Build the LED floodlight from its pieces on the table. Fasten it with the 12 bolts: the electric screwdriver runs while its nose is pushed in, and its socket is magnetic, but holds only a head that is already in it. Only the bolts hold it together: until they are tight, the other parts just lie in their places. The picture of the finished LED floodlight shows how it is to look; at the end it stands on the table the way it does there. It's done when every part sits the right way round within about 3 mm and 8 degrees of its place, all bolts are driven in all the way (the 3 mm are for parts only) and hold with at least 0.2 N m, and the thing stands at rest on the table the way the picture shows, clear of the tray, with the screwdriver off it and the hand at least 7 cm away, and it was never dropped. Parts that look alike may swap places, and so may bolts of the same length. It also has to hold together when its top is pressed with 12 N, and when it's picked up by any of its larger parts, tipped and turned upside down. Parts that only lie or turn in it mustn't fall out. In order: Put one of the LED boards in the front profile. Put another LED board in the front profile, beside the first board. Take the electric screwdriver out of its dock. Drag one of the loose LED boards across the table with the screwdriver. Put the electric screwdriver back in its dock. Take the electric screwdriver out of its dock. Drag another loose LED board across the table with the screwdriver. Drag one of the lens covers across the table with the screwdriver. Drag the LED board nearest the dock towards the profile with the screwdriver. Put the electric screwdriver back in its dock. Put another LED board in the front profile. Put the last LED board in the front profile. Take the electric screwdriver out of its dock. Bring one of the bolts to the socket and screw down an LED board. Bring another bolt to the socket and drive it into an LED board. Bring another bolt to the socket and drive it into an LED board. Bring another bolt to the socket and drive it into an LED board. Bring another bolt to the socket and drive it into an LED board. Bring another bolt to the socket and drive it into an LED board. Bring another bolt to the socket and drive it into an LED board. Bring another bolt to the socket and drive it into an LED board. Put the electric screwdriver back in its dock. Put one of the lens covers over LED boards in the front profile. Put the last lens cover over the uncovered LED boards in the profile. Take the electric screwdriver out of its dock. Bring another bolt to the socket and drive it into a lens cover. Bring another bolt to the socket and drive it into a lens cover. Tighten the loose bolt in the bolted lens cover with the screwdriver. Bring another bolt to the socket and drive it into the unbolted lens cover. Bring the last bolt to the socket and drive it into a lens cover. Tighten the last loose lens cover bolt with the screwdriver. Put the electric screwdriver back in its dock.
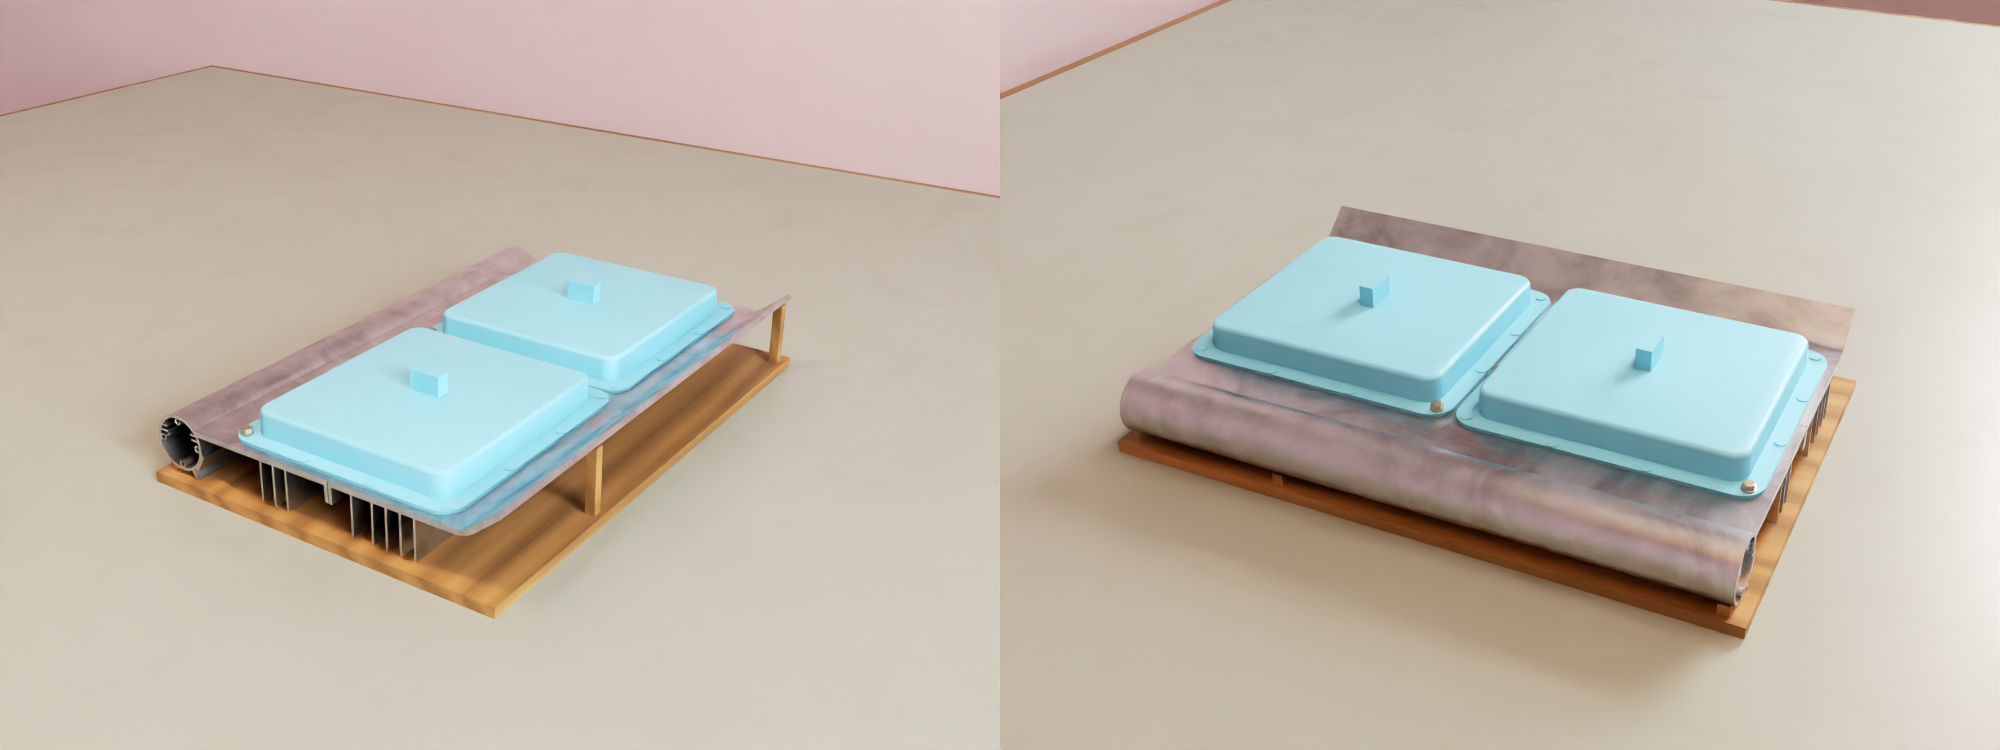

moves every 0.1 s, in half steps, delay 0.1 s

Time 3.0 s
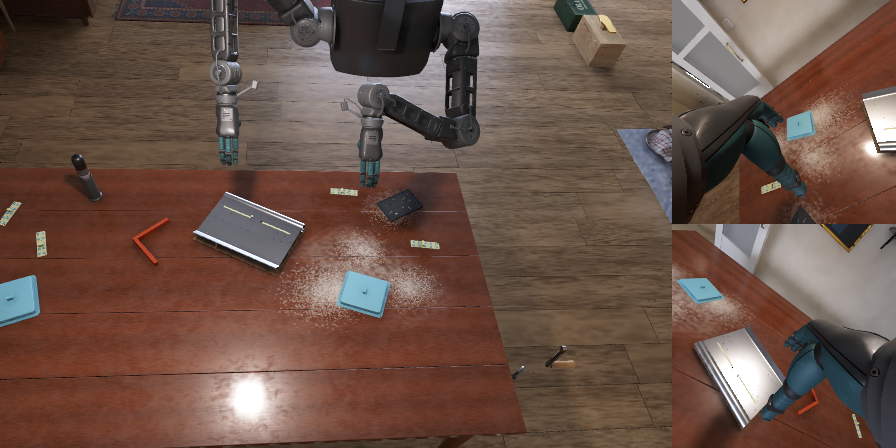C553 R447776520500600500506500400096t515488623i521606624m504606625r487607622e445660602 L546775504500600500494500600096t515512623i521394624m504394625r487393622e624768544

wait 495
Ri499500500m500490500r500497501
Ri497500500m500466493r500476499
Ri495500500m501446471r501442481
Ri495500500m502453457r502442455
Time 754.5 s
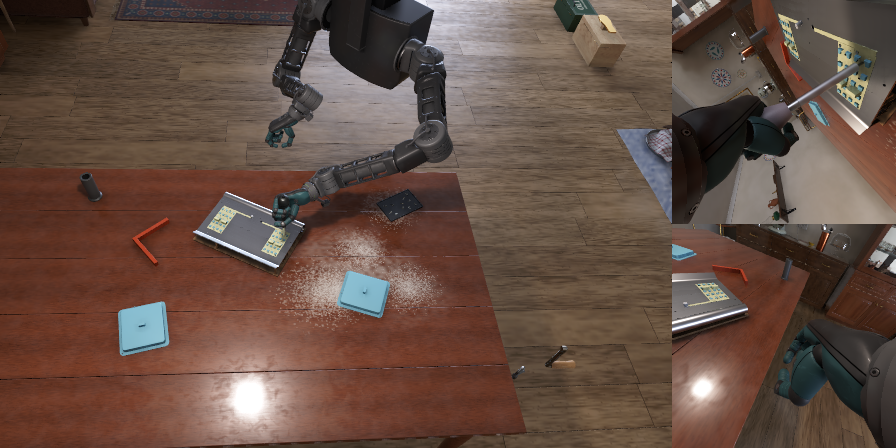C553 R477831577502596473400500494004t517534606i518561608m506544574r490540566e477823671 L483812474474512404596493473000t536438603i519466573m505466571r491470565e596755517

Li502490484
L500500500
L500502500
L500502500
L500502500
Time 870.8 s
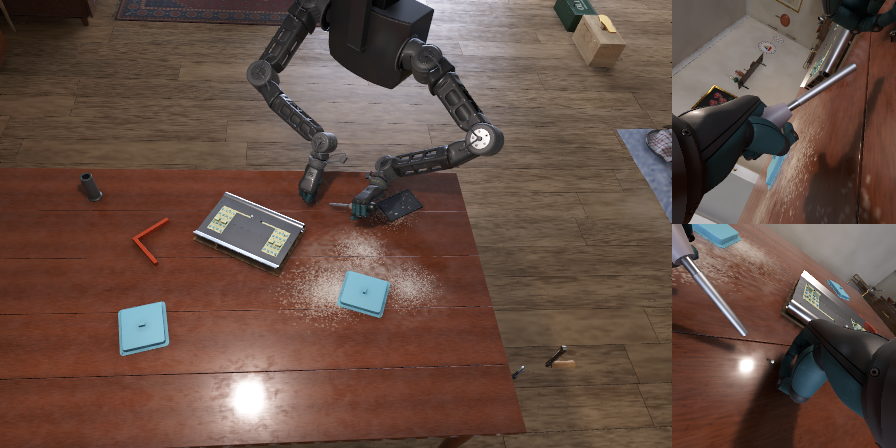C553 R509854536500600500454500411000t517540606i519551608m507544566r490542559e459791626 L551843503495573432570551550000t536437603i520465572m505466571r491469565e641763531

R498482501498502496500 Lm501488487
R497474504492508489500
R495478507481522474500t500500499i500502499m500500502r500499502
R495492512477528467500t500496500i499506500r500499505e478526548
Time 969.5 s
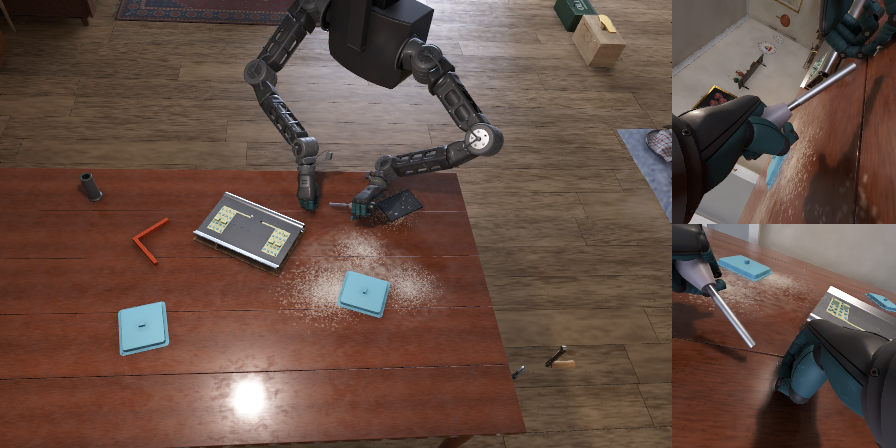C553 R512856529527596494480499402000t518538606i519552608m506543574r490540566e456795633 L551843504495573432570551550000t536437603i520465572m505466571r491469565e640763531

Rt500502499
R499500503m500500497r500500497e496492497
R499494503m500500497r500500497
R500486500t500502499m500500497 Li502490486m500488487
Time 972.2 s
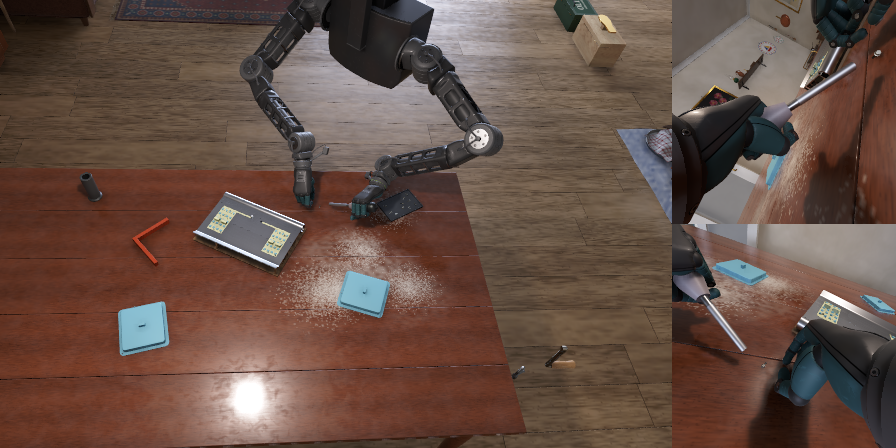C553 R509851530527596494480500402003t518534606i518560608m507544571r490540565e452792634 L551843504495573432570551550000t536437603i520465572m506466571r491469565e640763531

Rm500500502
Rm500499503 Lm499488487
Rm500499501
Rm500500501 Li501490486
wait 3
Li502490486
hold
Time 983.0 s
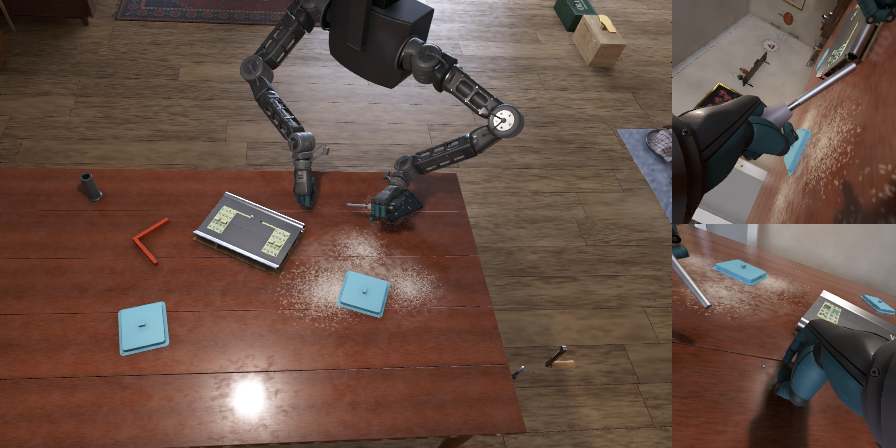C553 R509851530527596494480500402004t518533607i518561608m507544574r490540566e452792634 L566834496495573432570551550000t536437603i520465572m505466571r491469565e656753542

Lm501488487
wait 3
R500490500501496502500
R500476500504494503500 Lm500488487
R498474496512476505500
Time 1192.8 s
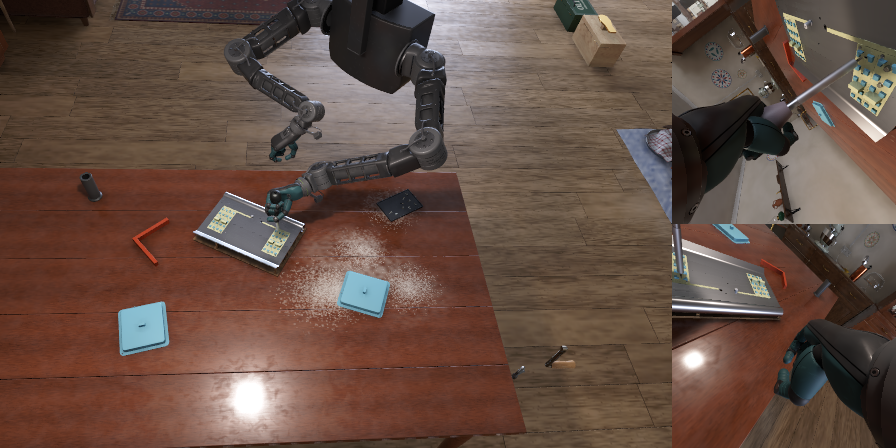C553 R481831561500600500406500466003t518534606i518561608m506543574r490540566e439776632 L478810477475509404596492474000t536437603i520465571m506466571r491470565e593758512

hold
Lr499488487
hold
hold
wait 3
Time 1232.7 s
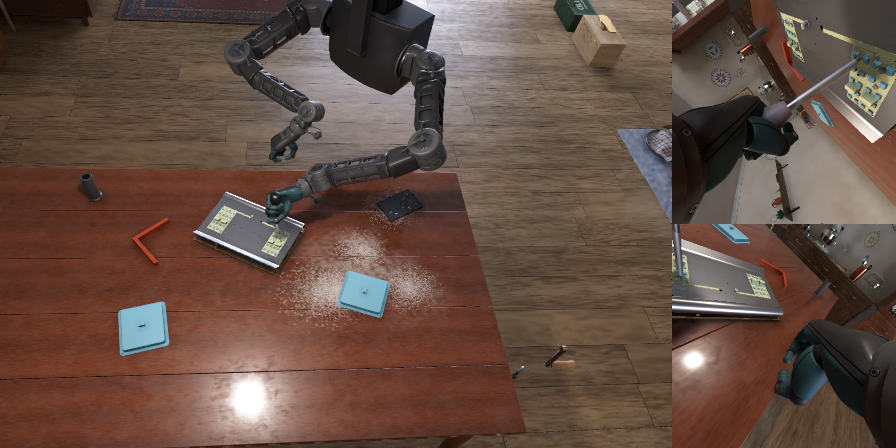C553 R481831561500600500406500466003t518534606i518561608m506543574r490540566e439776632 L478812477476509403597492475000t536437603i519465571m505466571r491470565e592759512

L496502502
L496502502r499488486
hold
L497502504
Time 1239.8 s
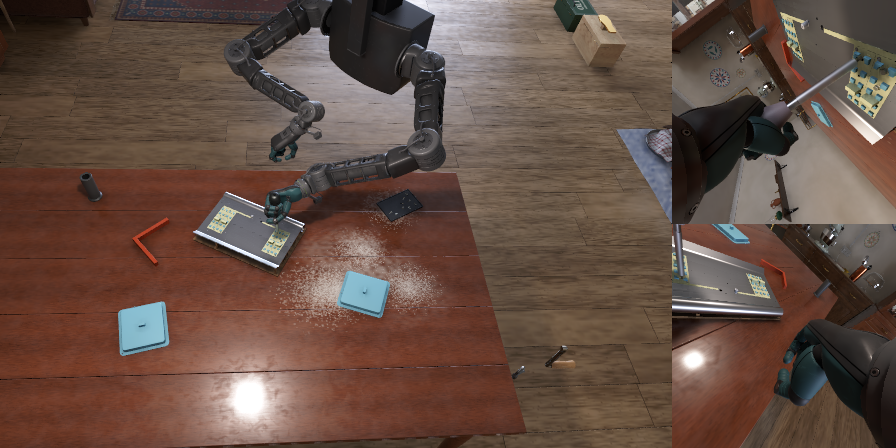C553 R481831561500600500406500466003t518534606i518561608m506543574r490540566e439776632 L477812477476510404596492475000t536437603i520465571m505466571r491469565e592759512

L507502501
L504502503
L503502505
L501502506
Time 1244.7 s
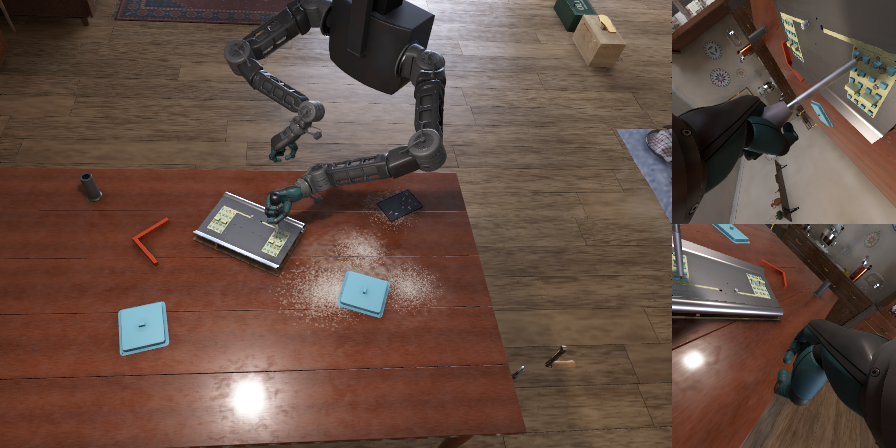C553 R481831561500600500406500466003t518534606i518561608m506543574r490540566e439776632 L478812477476510403596492475000t536437603i520465571m505466571r491470565e592759512

hold
hold
hold
hold
hold
hold
Lr499488487
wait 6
L500502500
L498502496
hold
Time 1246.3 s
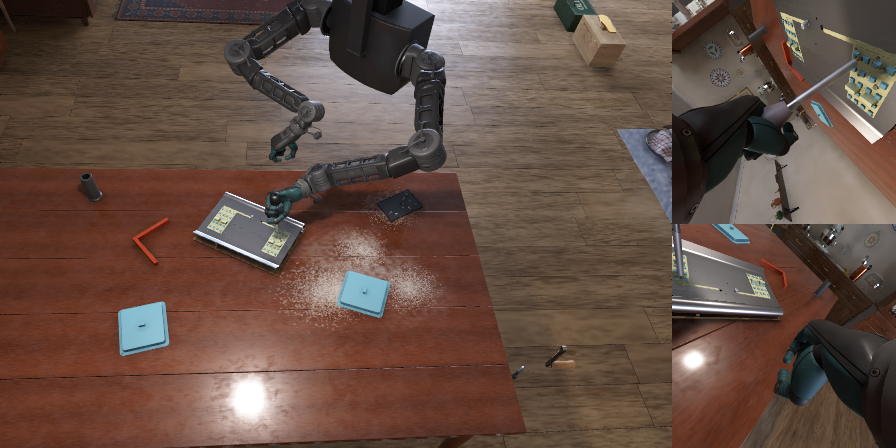C553 R481831561500600500406500466003t518534606i518561608m506543574r490540566e439776632 L478812476476510403596492475000t536437603i520465571m505466571r491469565e592759512

L504502498
L504502500
L505502502r499488486
L505502504i501490486
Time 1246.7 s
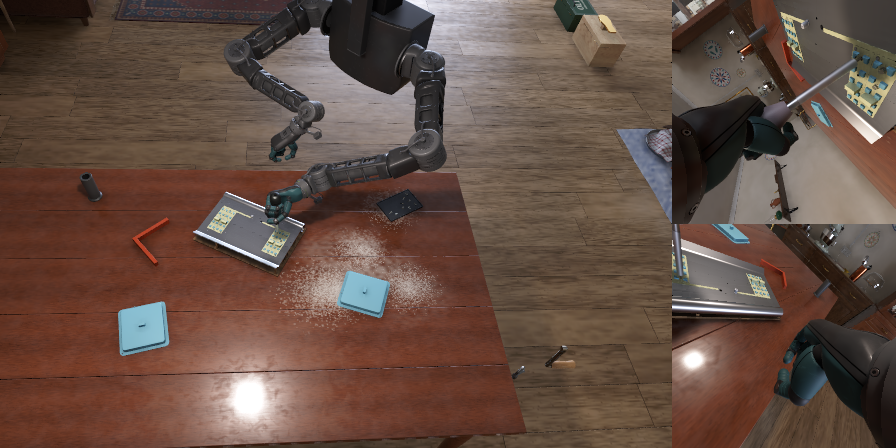C553 R481831561500600500406500466003t518534606i518561608m506543574r490540566e439776632 L478812476476510403597492475000t536437603i520465571m505466571r491470565e593760512

L501502506
L497502506
L496504505
L495504503
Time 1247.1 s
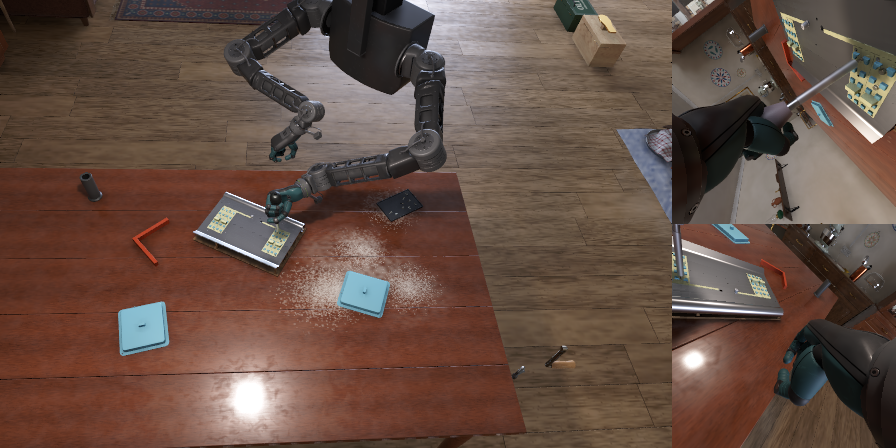C553 R481831561500600500406500466003t518534606i518561608m506543574r490540566e439776632 L478812477476509403597492475000t536437603i519465571m505466571r491470565e592760512

L494502501
L495500498e491496500
L498500496
L502502495
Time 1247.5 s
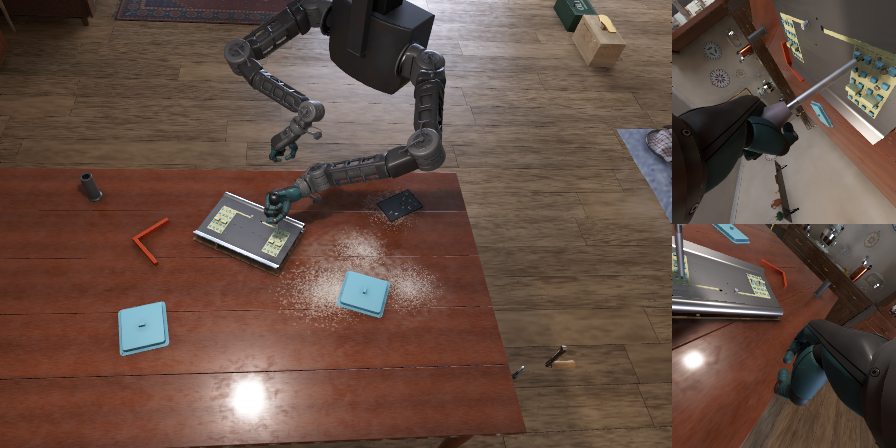C553 R481830561500600500406500466003t518534606i518561608m506543574r490540566e439776632 L477812477476510403596492475000t536437603i519465571m505467571r491470565e591759512

L506502494r500487487
L508500498
L509500500
L506502503
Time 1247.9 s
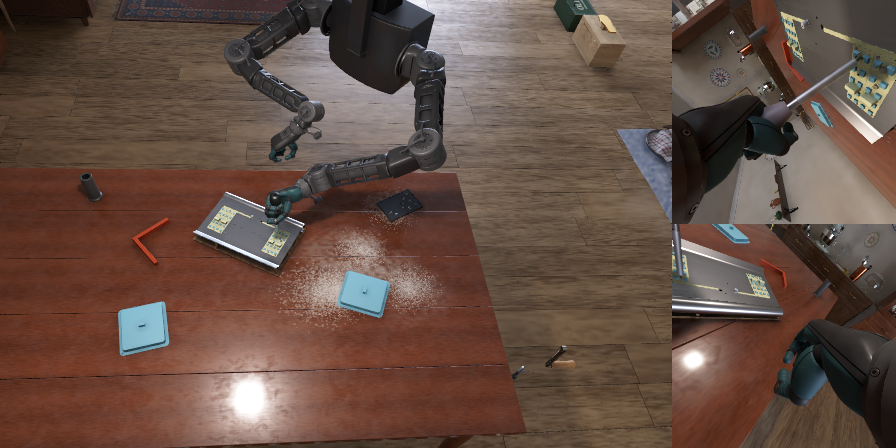C553 R481831561500600500406500466003t518534606i518561608m506543574r490540566e439776632 L478812476476510404597492475000t536437603i519465571m505466571r492470565e592759512

L502502508
L499504510r499488487
L496504509
L492502507r498488487
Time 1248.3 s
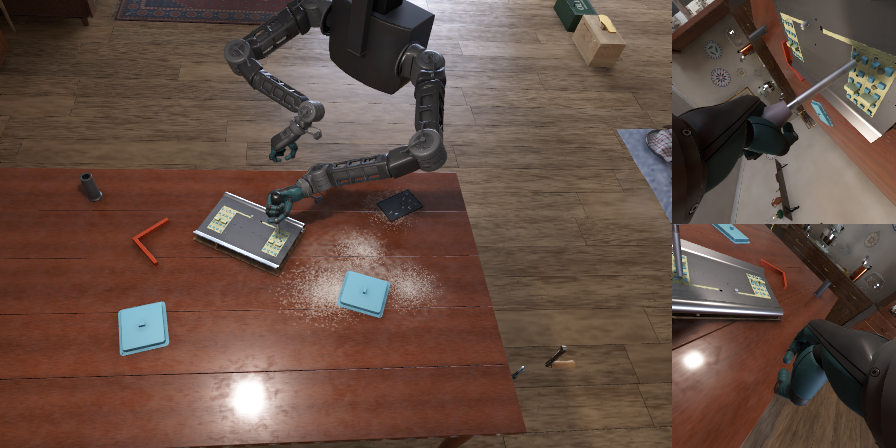C553 R481831561500600500406500466003t518534606i518561608m506543574r490540566e439776632 L478812477476509403597492475000t536437603i519465571m505466571r492470565e592759512

L491502500
L494502497
L496502493i502490487m501487488
L500500496
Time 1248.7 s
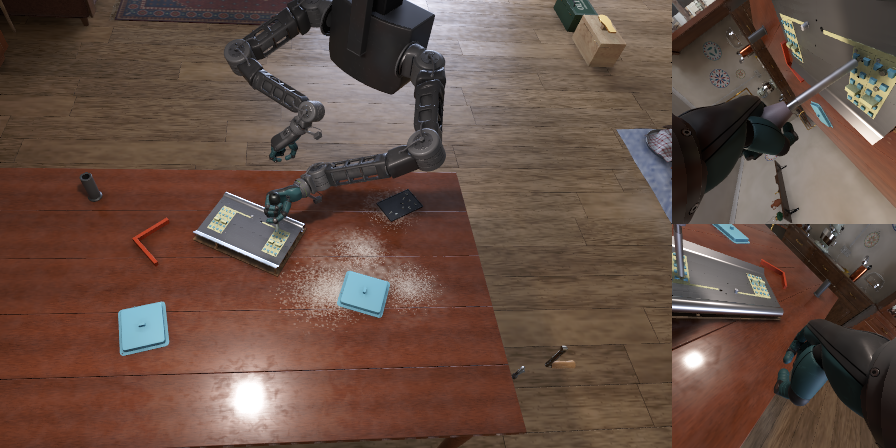C553 R481831561500600500406500466003t518534606i518561608m506543574r490540566e439776632 L477812477476510404596491475000t536437603i519465571m506466571r491469565e592759512

L504500500
Lm500487488
Lr499488486
hold
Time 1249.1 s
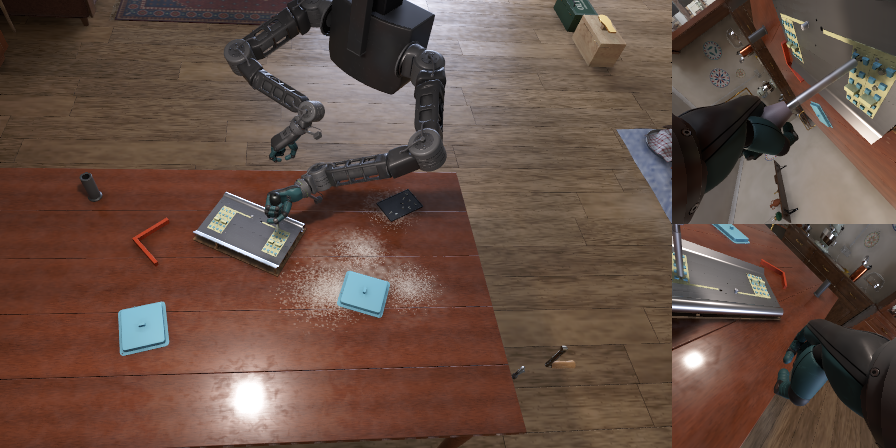C553 R481831561500600500406500466003t518534606i518561608m506543574r490540566e439776632 L478812477476510404596492475000t536437603i520465571m506466571r491469565e592759512

hold
hold
hold
hold
hold
hold
Lm499487488
hold
hold
Li502491486
hold
hold
hold
hold
hold
hold
hold
Lm500487488
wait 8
Li501490486
hold
hold
Lr500488485
hold
Lm501488487
hold
Lr499488486
Lm500487488
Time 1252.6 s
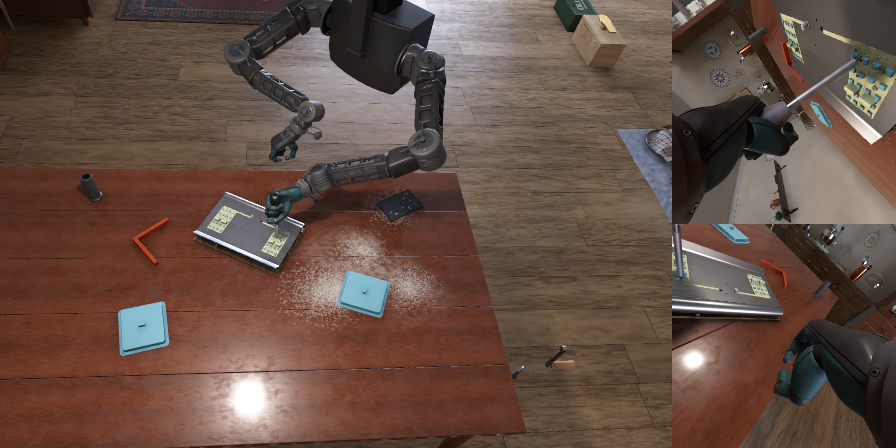C553 R481831561500600500406500466003t518534606i518561608m506543574r490540566e439776632 L478812477476510404596492475000t536437603i519465571m505467570r491470565e592759512

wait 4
Lr498488486
Lm499487488
hold
L500496500
L501492502
L501488502
L500484500
Li502490487
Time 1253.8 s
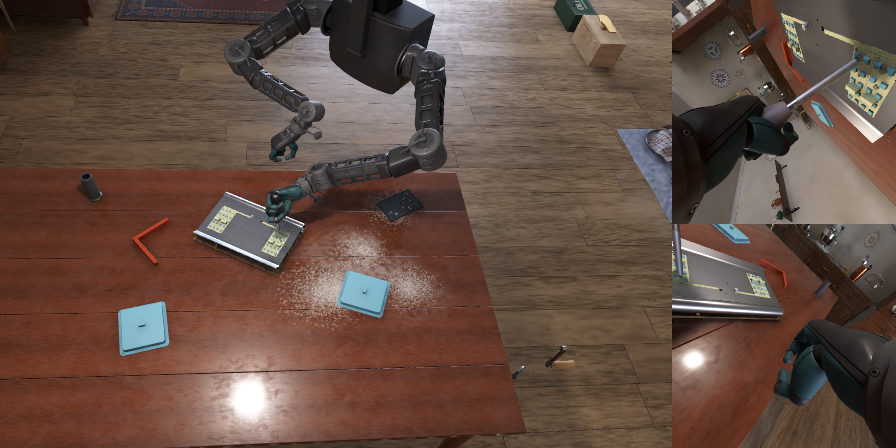C553 R481831561500600500406500466003t518534606i518561608m506543574r490540566e439776632 L478810477476509403596492475000t536437603i519465571m505467570r491470565e593759512

L499494498
Lm500487488
hold
hold
Lr499487487
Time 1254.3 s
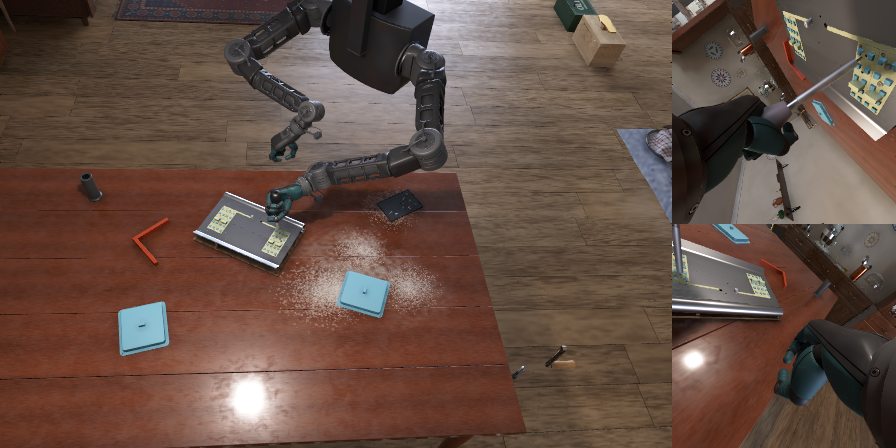C553 R481831561500600500406500466003t518534606i518561608m506543574r490540566e439776632 L478810477476509403597492475000t536437603i520465571m505467571r491470565e593759512

hold
hold
hold
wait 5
Li502491486
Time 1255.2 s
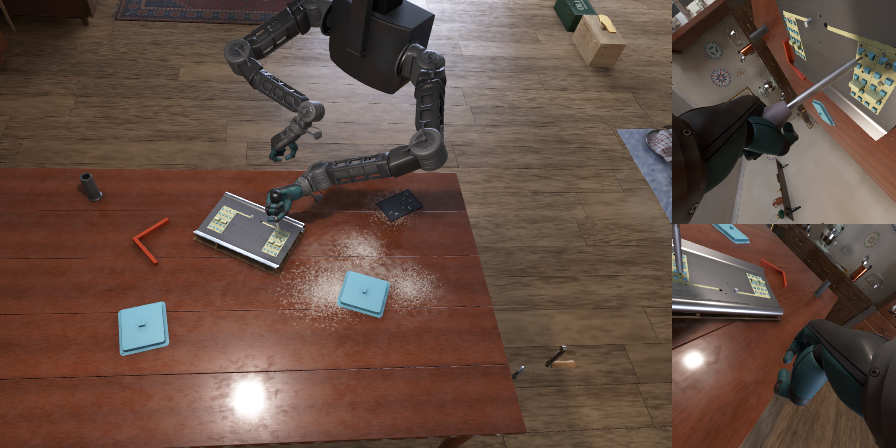C553 R481831561500600500406500466003t518534606i518561608m506543574r490540566e439776632 L478810477476509403597492475000t536437603i520465571m505466571r491470565e593759512

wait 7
Li501491486
hold
hold
hold
hold
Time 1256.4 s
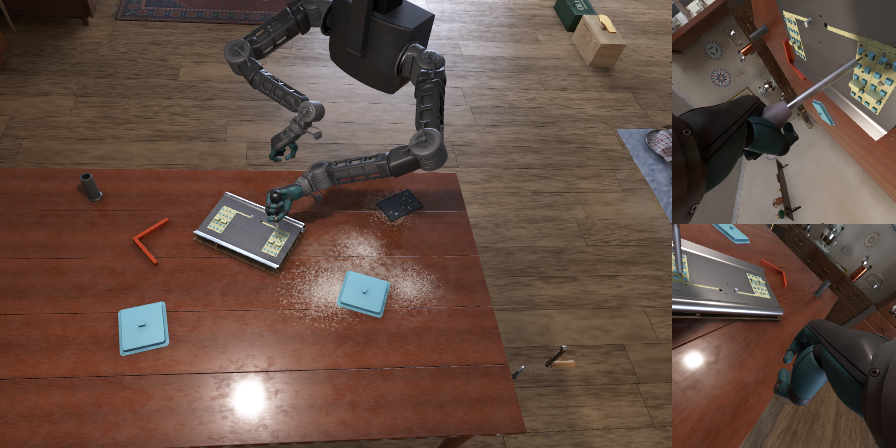C553 R481831561500600500406500466003t518534606i518561608m506543574r490540566e439776632 L478810477476509403597492475000t536437603i520465571m505466571r491470565e593759512

hold
hold
hold
hold
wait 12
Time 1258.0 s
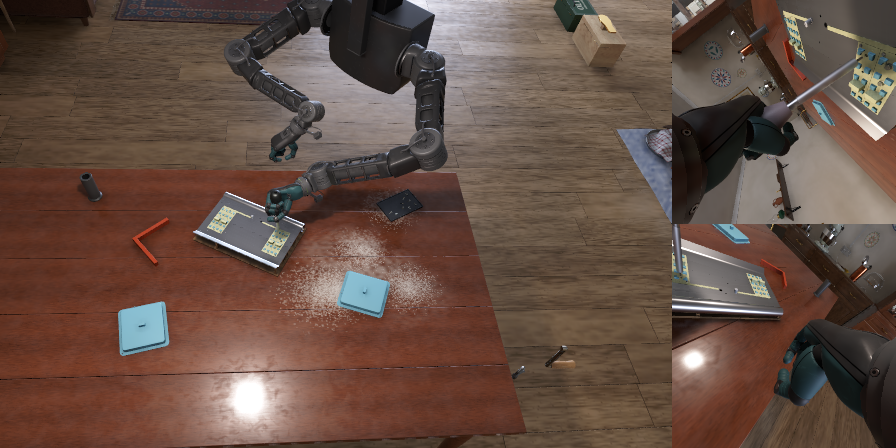C553 R481831561500600500406500466003t518534606i518561608m506543574r490540566e439776632 L478810477476509403597492475000t536437603i520465571m505466571r491470565e593759512

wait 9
Lm500487489
hold
hold
Lm500487488r499488486
hold
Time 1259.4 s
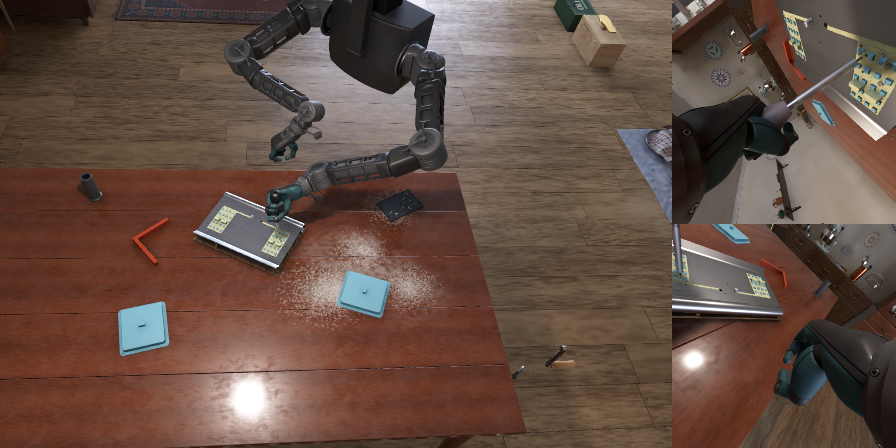C553 R481831561500600500406500466003t518534606i518561608m506543574r490540566e439776632 L478810477476509403597492475000t536437603i520465571m506466571r491470565e593759512

hold
hold
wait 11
Li502491486
hold
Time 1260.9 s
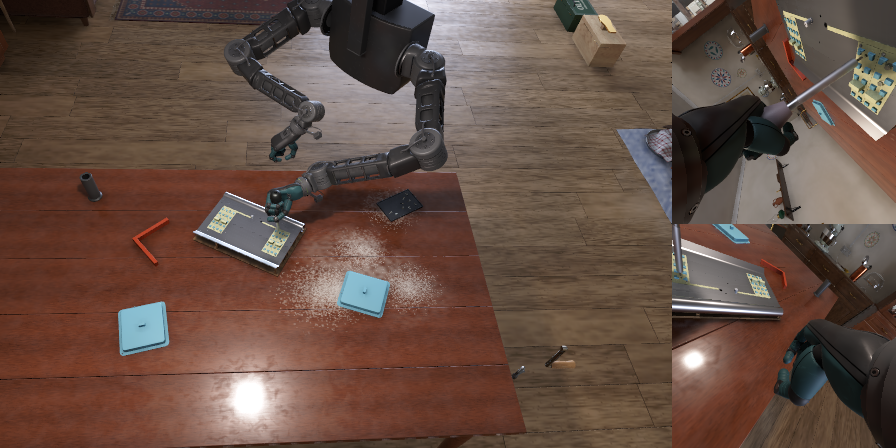C553 R481831561500600500406500466003t518534606i518561608m506543574r490540566e439776632 L478810477476509403597492475000t536437603i520465571m506466571r491470565e593759512

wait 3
Lr498488486
hold
Lm500488487
hold
Li501491486
hold
hold
Lm499487488
hold
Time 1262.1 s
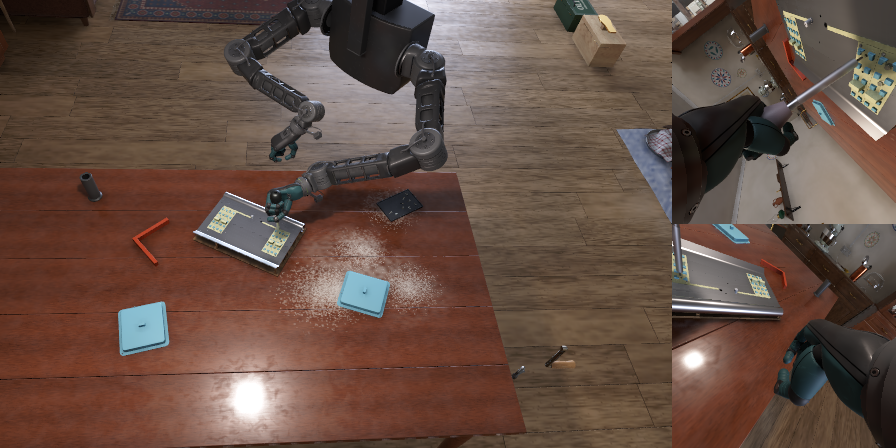C553 R481831561500600500406500466003t518534606i518561608m506543574r490540566e439776632 L478810477476509403597492475000t536437603i519465571m505467570r491470565e593759512

Lr499488487
hold
Lm500487488
hold
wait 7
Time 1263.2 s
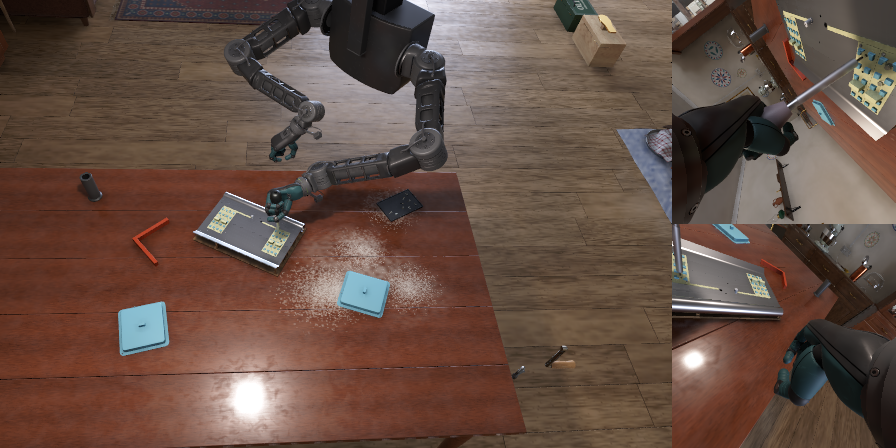C553 R481831561500600500406500466003t518534606i518561608m506543574r490540566e439776632 L478810477476509403597492475000t536437603i519465571m505467571r491470565e593759512

hold
hold
Lm500487488
hold
hold
Lr500487487
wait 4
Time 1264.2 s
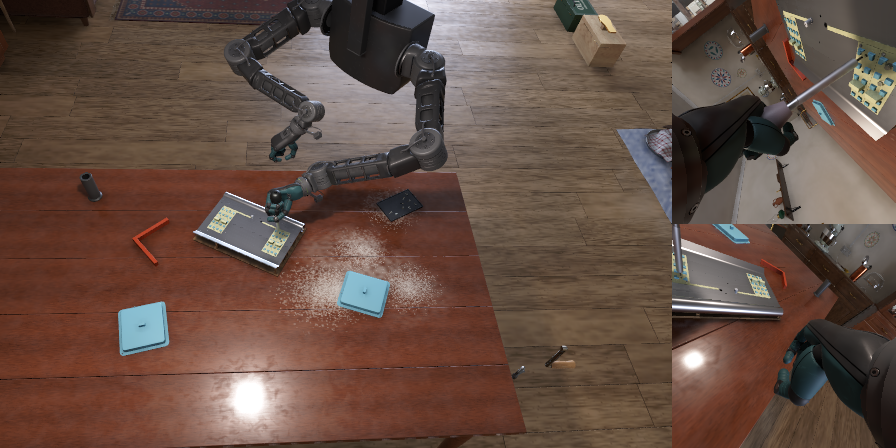C553 R481831561500600500406500466003t518534606i518561608m506543574r490540566e439776632 L478810477476509403597492475000t536437603i520465571m506466571r492470565e593759512

Lr498488487
Li502491486
hold
hold
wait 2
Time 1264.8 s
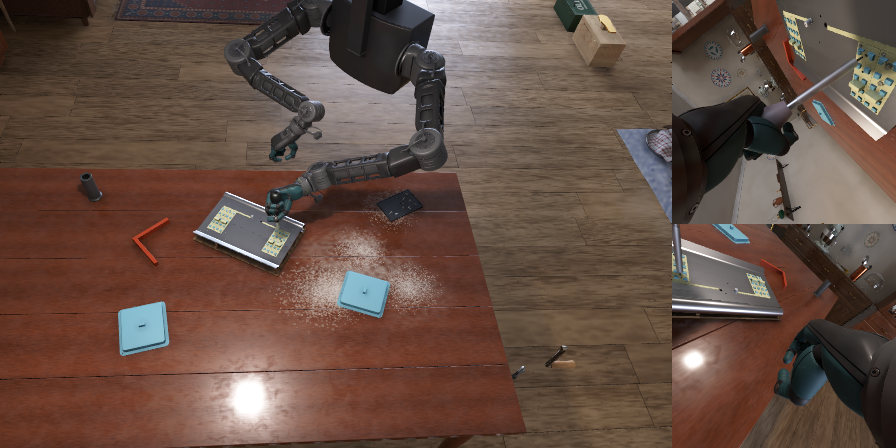C553 R481831561500600500406500466003t518534606i518561608m506543574r490540566e439776632 L478810477476509403597492475000t536437603i520465571m505466571r491470565e593759512

hold
hold
hold
hold
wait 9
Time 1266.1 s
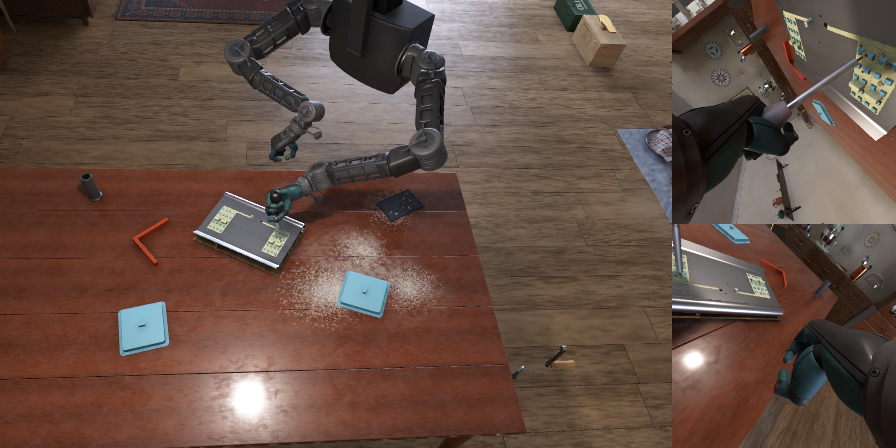C553 R481831561500600500406500466003t518534606i518561608m506543574r490540566e439776632 L478810477476509403597492475000t536437603i520465571m505466571r491470565e593759512

hold
hold
Li501490486
hold
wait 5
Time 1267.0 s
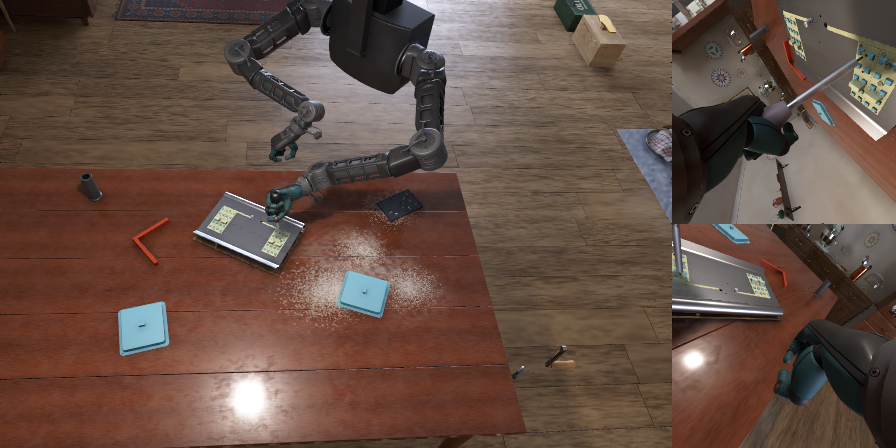C553 R481831561500600500406500466003t518534606i518561608m506543574r490540566e439776632 L478810477476509403597492475000t536437603i519465571m505466571r491470565e593759512

hold
hold
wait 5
Lr499488486
hold
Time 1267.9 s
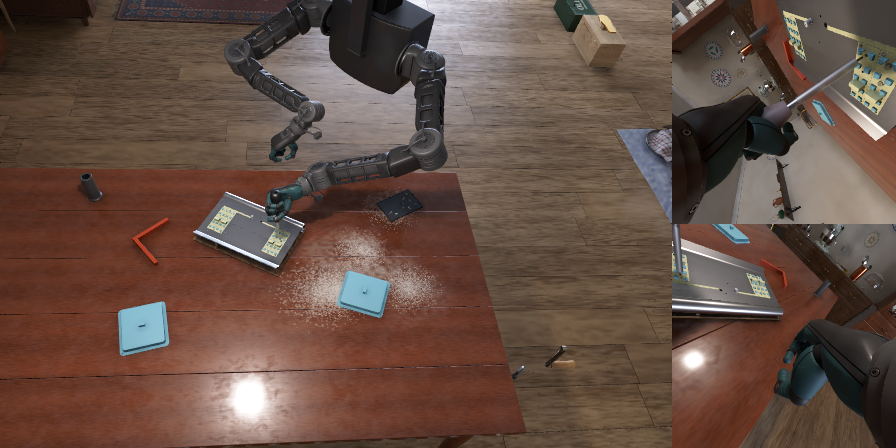C553 R481831561500600500406500466003t518534606i518561608m506543574r490540566e439776632 L478810477476509403597492475000t536437603i519465571m505466571r491470565e593759512

hold
hold
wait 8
Li502490487
hold
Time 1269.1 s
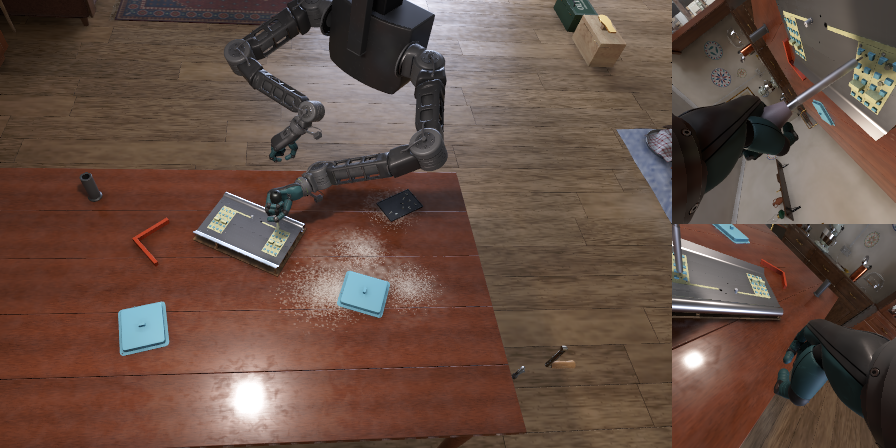C553 R481831561500600500406500466003t518534606i518561608m506543574r490540566e439776632 L478810477476509403597492475000t536437603i519465571m505466571r491470565e593759512

hold
hold
hold
hold
hold
Li502491486
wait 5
Lr499487487
hold
Li501491486
hold
hold
hold
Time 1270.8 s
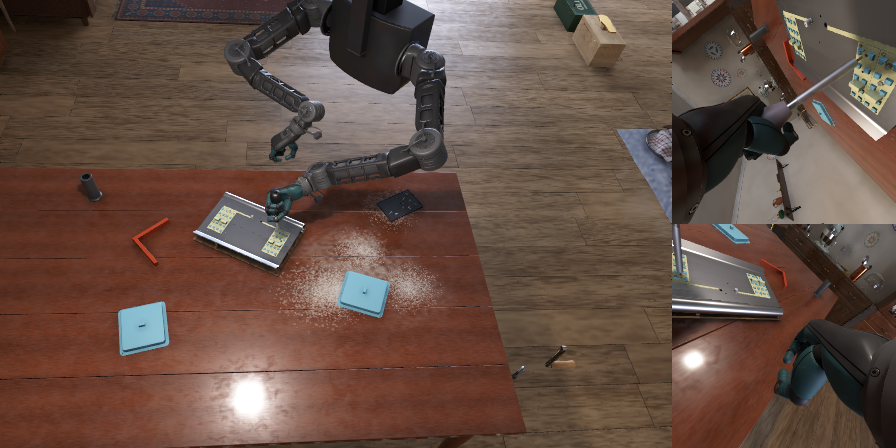C553 R481831561500600500406500466003t518534606i518561608m506543574r490540566e439776632 L478810477476509403597492475000t536437603i520465571m506466571r491469565e593759512

hold
hold
hold
hold
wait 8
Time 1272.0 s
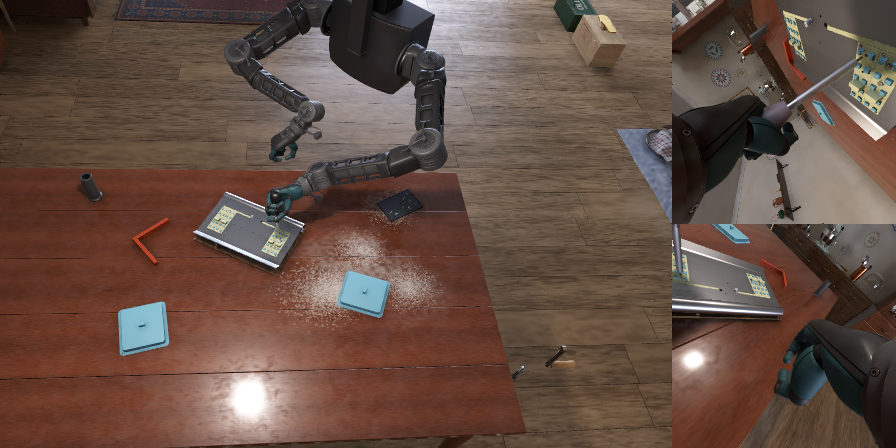C553 R481831561500600500406500466003t518534606i518561608m506543574r490540566e439776632 L478810477476509403597492475000t536437603i520465571m505466571r491470565e593759512

Lr498488486
hold
L497502499
L496506497500498500500
L496506497498498501500
L497504499
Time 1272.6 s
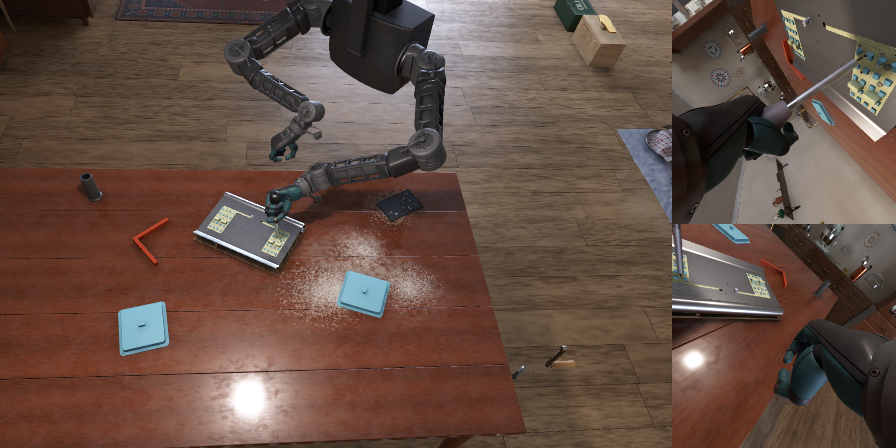C553 R481831561500600500406500466003t518534606i518561608m506543574r490540566e439776632 L478811477477508403597492476000t536437603i520465571m505466571r491470565e592760512

hold
L500502500
Lr499488486
L500502500
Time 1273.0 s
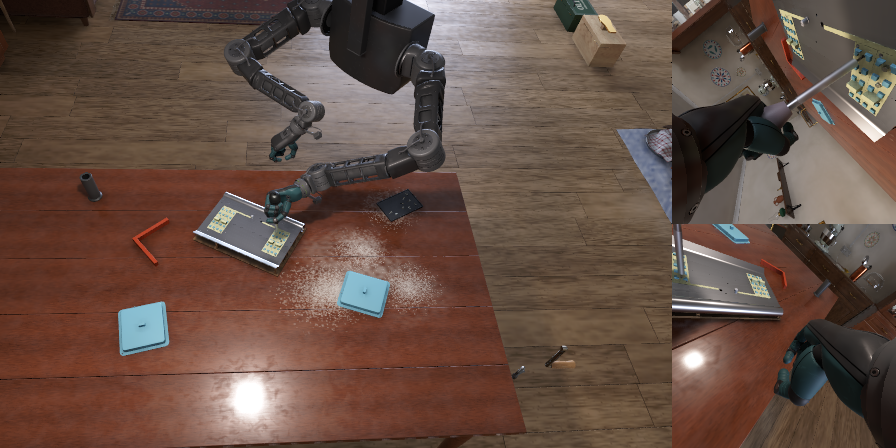C553 R481831561500600500406500466003t518534606i518561608m506543574r490540566e439776632 L478811477477507403597492476000t536437603i520465571m505466571r491470565e592760512

hold
L500504500e496496500
L500498500
hold
hold
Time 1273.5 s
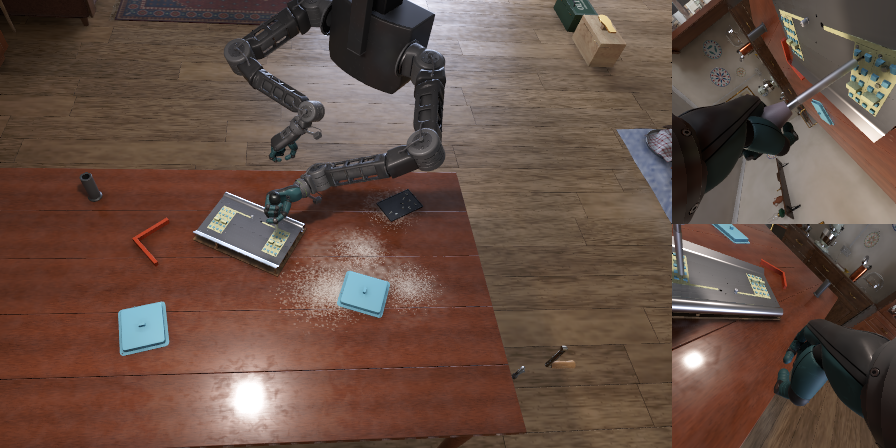C553 R481831561500600500406500466003t518534606i518561608m506543574r490540566e439776632 L478811477477508403597492476000t536437603i520465571m505466571r491470565e591759512

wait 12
Lr499487487
hold
L500500500
hold
hold
hold
hold
hold
hold
hold
hold
hold
hold
hold
Lr499488486
hold
hold
hold
hold
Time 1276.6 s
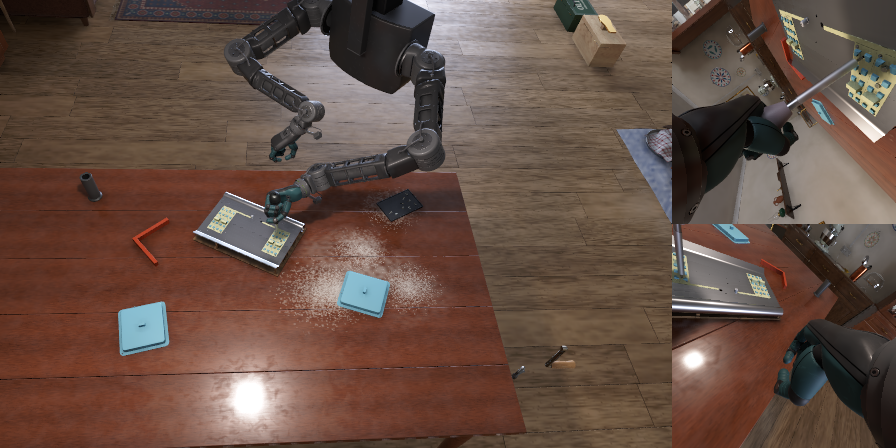C553 R481831561500600500406500466003t518534606i518561608m506543574r490540566e439776632 L478811477477508403597492476000t536437603i520465571m505466571r491470565e591759512

hold
hold
hold
Li502491486
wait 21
Li501490486
hold
hold
hold
hold
hold
hold
hold
hold
hold
hold
hold
Lr498488487
hold
hold
hold
hold
hold
Lr499488487
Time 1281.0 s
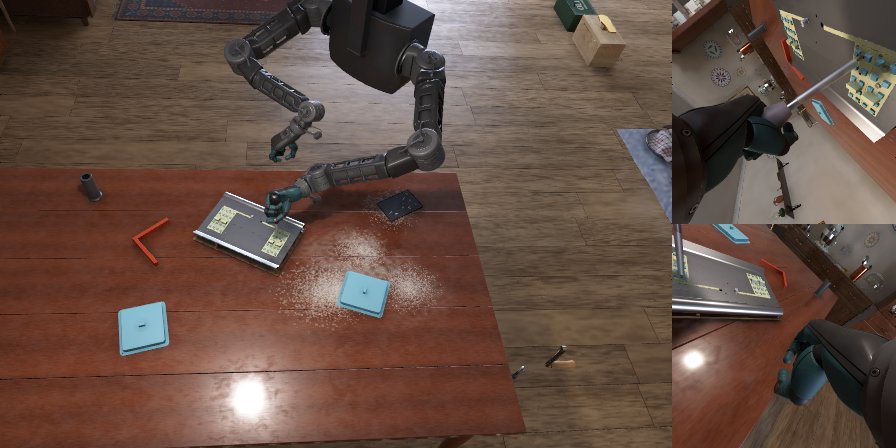C553 R481831561500600500406500466003t518534606i518561608m506543574r490540566e439776632 L478811477477508403597492476000t536437603i520465571m505466571r491470565e591759512

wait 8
Li502491486
L498498501
L498496501r499488487
L500496500
L502496499
hold
L502498499
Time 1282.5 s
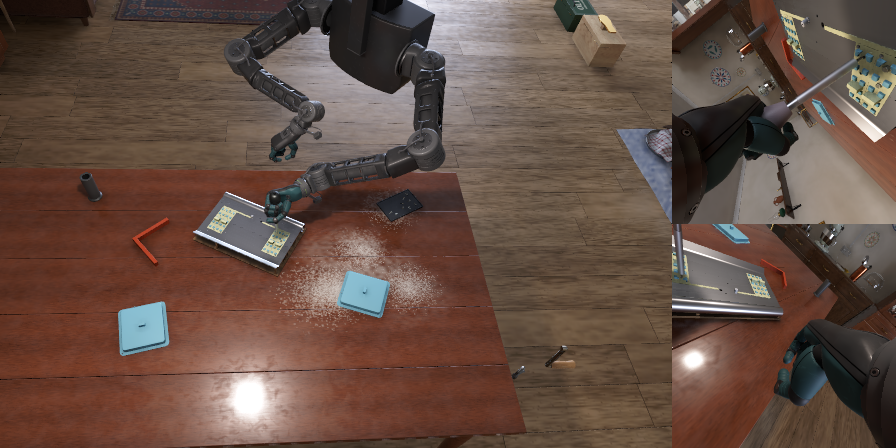C553 R481831561500600500406500466003t518534606i518561608m506543574r490540566e439776632 L478811477477508403597492476000t536437603i520465571m505466571r491470565e591759512

hold
L500500500
L500502500
L500504500
hold
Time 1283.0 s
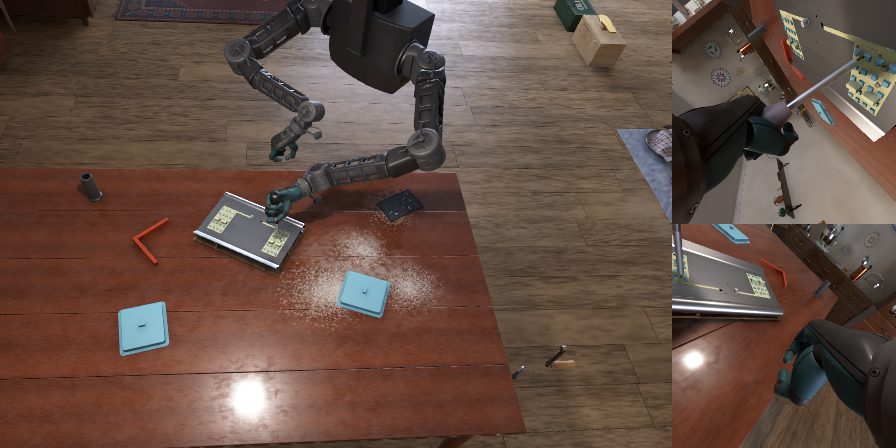C553 R481831561500600500406500466003t518534606i518561608m506543574r490540566e439776632 L478811477477508403597492476000t536437603i520465571m505466571r491470565e592759512

L500502500
L500502500
hold
L499502498
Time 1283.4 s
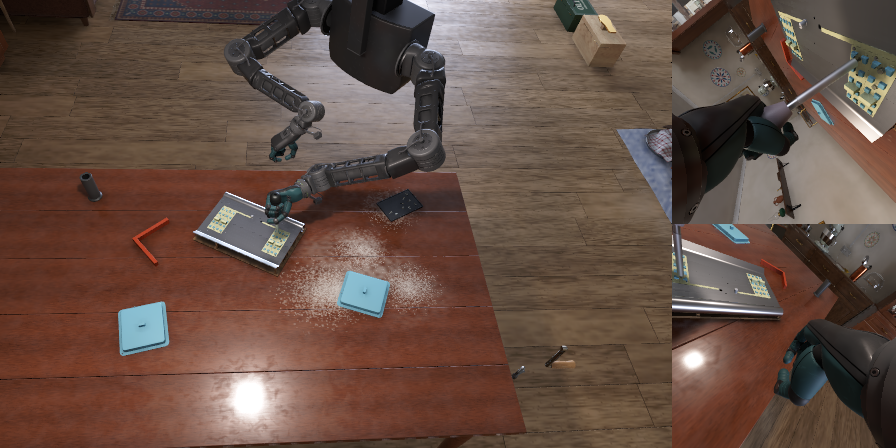C553 R481831561500600500406500466003t518534606i518561608m506543574r490540566e439776632 L478812477477507403597492476000t536437603i520465571m505466571r491470565e592760512

hold
L500502500
L500502500
L500502500
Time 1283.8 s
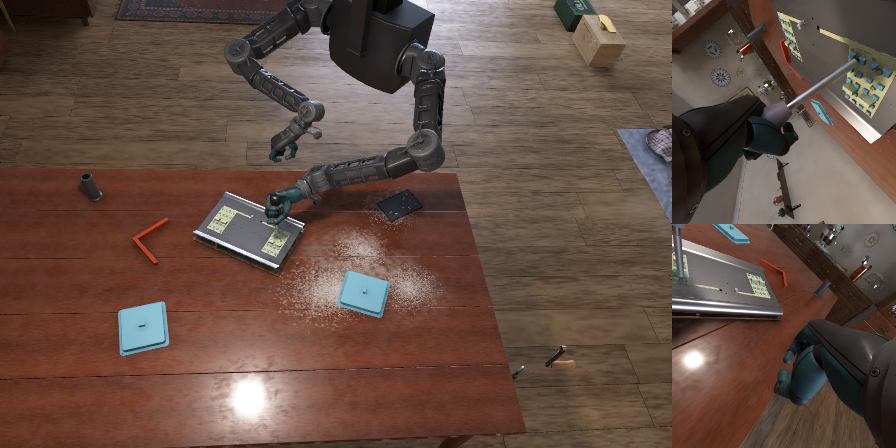C553 R481831561500600500406500466003t518534606i518561608m506543574r490540566e439776632 L478813477477508403597492476000t536437603i520465571m505466571r491470565e591760512

L500504500
L500498500
hold
hold
hold
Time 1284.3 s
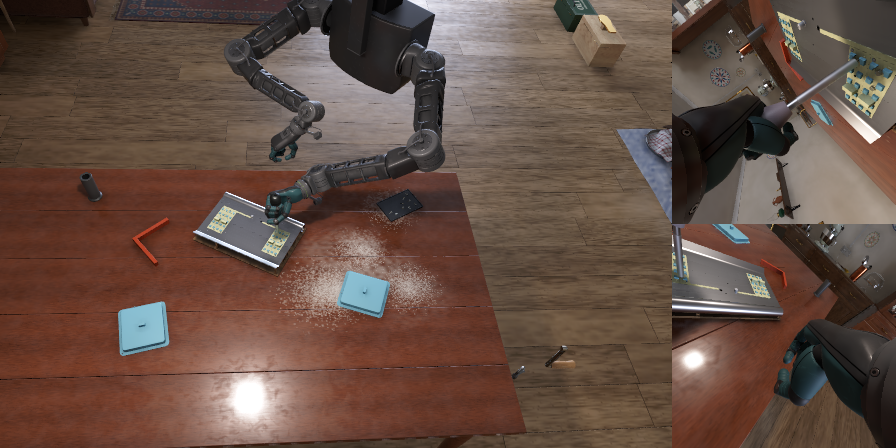C553 R481831561500600500406500466003t518534606i518561608m506543574r490540566e439776632 L478813477477508403597492476000t536437603i520465571m505466571r491470565e592760512

hold
hold
hold
Lr500488486
hold
hold
hold
Li501490486r499488487
hold
hold
hold
Lr498488487
L500500500
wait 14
Lr499488486
hold
hold
hold
hold
hold
hold
hold
hold
Li502491486
hold
hold
hold
hold
hold
hold
hold
hold
hold
hold
hold
hold
hold
Lr499487487
hold
hold
L500500500
L502502499
L506502499
L505502502
